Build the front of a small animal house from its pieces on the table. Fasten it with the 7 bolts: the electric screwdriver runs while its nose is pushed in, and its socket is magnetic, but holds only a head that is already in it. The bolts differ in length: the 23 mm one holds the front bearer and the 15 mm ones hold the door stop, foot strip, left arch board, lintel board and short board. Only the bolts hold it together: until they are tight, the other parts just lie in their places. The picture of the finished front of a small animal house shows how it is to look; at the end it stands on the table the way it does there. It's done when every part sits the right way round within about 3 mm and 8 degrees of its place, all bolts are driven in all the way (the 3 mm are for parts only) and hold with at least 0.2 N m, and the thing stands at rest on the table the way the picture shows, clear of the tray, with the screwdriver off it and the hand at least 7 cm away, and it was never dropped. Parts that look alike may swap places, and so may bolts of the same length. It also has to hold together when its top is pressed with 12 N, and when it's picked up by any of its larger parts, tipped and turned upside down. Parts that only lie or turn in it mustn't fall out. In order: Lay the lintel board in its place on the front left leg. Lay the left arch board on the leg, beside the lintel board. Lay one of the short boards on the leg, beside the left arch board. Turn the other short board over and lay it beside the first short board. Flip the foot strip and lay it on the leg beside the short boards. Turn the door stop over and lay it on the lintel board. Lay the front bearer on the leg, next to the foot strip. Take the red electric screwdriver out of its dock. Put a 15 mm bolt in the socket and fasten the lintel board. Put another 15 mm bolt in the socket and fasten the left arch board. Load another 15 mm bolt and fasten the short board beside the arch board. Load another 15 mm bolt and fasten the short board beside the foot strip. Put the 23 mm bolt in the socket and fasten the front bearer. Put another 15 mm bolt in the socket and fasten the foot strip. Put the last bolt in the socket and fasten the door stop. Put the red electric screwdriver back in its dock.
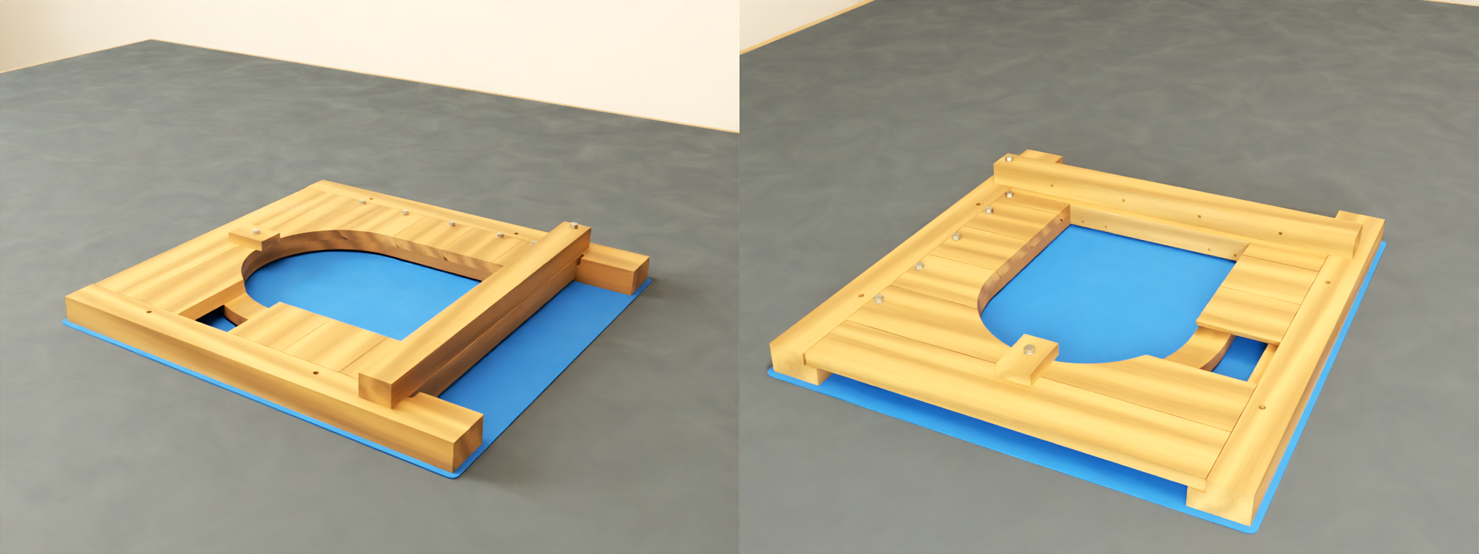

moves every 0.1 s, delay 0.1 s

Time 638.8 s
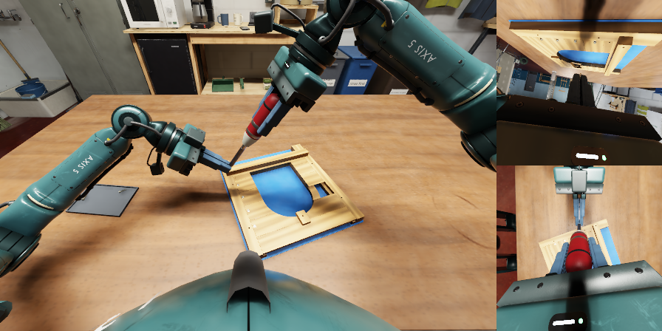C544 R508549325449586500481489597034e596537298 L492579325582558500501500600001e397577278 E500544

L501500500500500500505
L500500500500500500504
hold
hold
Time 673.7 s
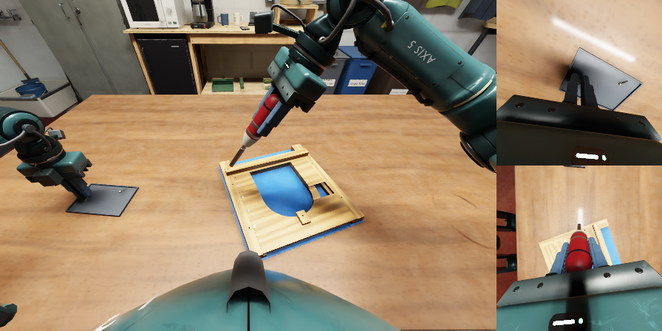C544 R508549325449586500481489598034e596537298 L390603323500600500599500515008e372554251 E500544

L500506499
L500504500
L500502500500500500503
L500501500500500500503
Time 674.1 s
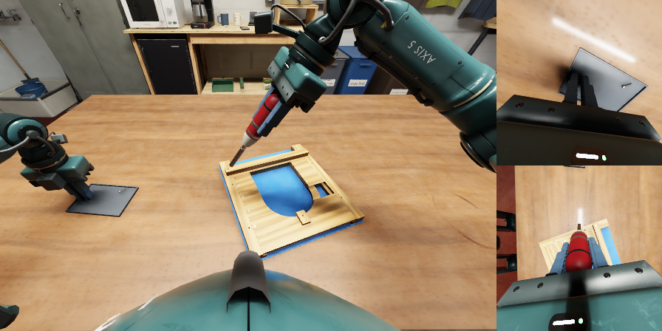C544 R508549325449586500481489598034e596537298 L390605323500600500599500516008e372554250 E500544

L500501500500500500496
hold
hold
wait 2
L500501499
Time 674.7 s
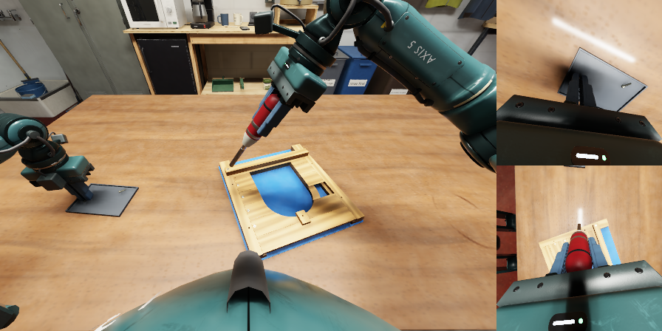C544 R508549325449586500481489598034e596537299 L390605323500600501599500516004e372554250 E500544

L500501497
hold
L500501498499500500495
hold
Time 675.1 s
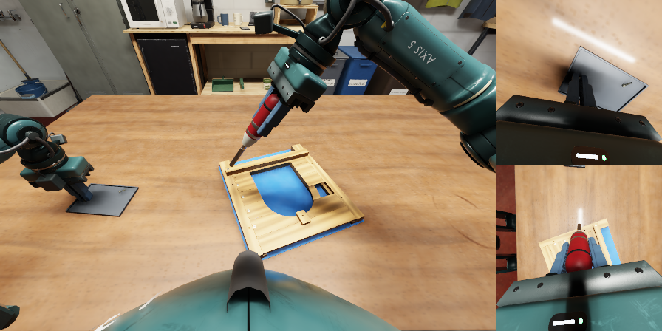C544 R508549325449586500481489598034e596537298 L390605322500600501599500516004e371554249 E500544

hold
hold
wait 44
L499499499
L499496500
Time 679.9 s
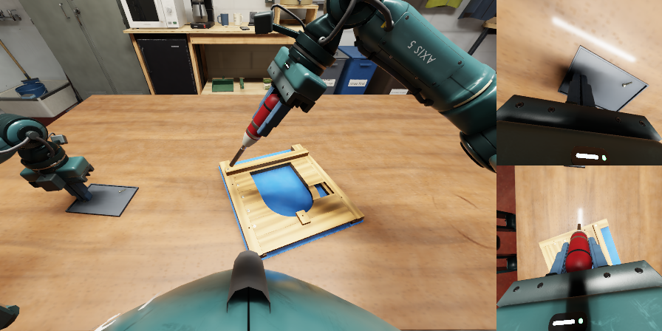C544 R508549325449586500481489598034e596537298 L390605322500600500599500516001e371554250 E500544

L501491501
L504483501500498499500
L510479500500496497500
L519479500500492495500
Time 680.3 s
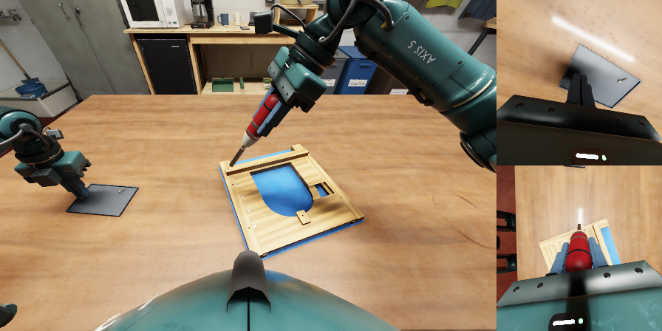C544 R508549325449586500481489598034e596537298 L392600322501600500598499518001e372553250 E500544

L530483501499488492500
L540487501498484489500
L546490501497481487500
L548490501496480487500
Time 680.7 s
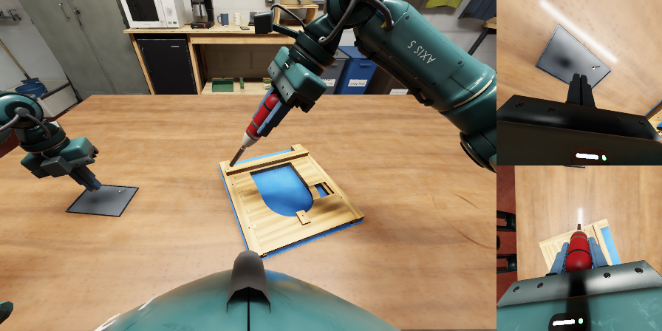C544 R508549325449586500481489598034e596537298 L406593322514599500592487537001e373554253 E500544

L548490502496480487500
L547490502495480486500
L547490502493481486500
L548491502492481487500
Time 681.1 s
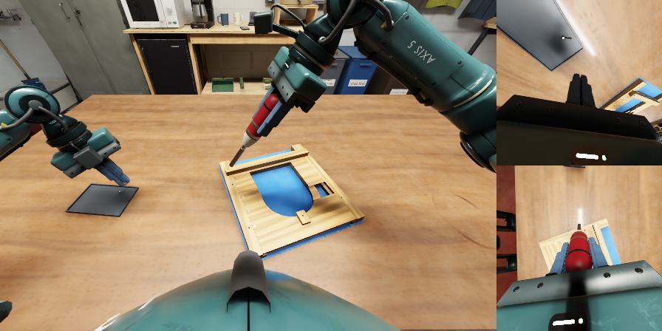C544 R508549325449586500481489598034e596537298 L427589323534594500572474564001e376559259 E500544

L548493503492481487500
L547494502491482486500
L547493502490482486500
L548492501489483487500
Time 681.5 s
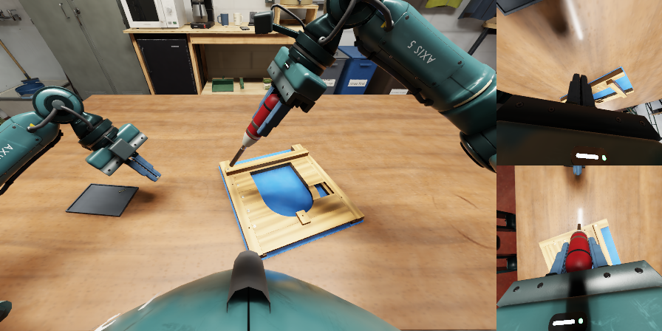C544 R508549325449586500481489598034e596537298 L448586324552586500546472584001e381564265 E500544

L549492501488484487500
L548491501487484486500
L546490501487485486500
L545491501487486487500
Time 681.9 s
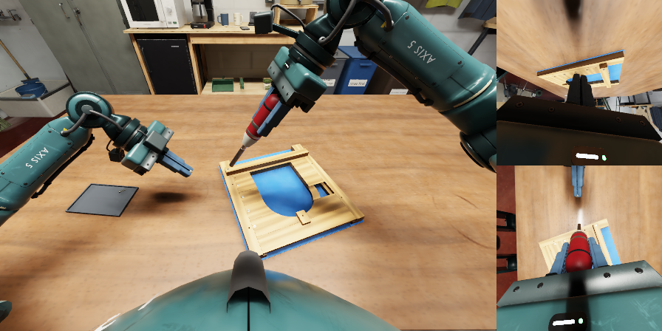C544 R508549325449586500481489598034e596537298 L469582324568573499519483597001e387570271 E500544

L541494502488488489500
L534497502491491492500
L525499501494495495500
L514501500497498497500
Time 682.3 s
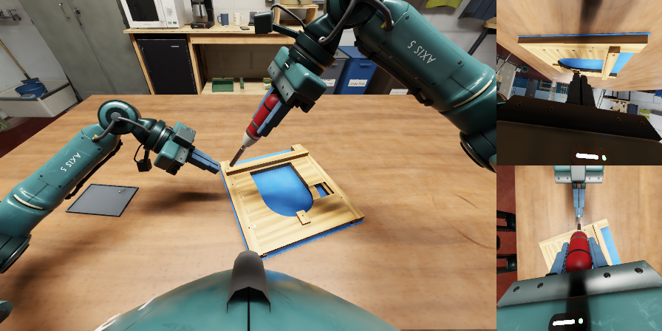C544 R508549325449586500481489598034e596537298 L486579325578563500502498600001e395576276 E500544

L506502500
L502502500
hold
L500500500
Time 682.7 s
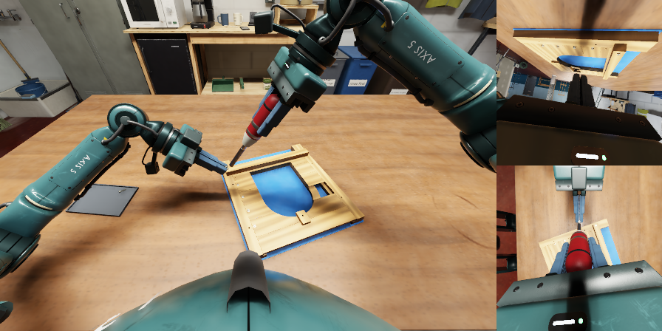C544 R508549325449586500481489598034e596537298 L489580325579561500501499600001e397577277 E500544

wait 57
L501500500
L503500500
L505500500
L506499500
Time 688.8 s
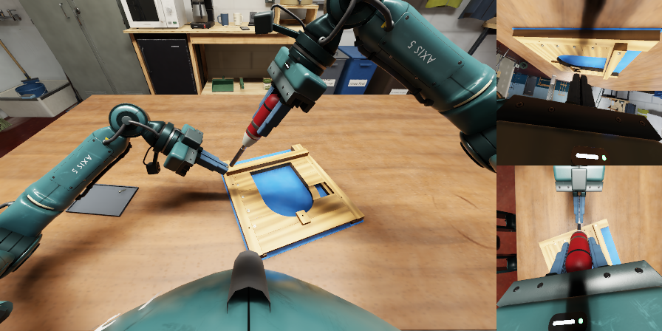C544 R508549325449586500481489598034e596537298 L490580325579561500501499600001e397577278 E500544

L505498500
L503497500
L502497499
L502496500
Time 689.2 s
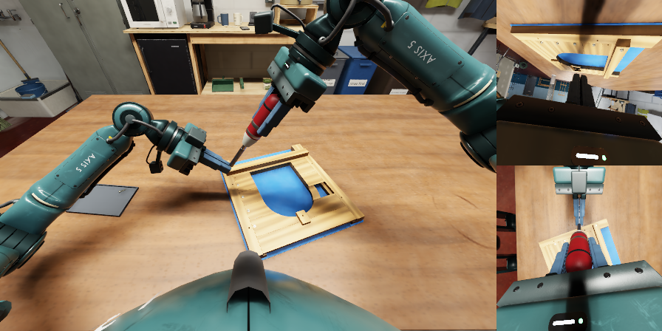C544 R508549325449586500481489598034e596537298 L492579325579562500501499600001e398577279 E500544

L503495500
L504494500
L503494499
hold
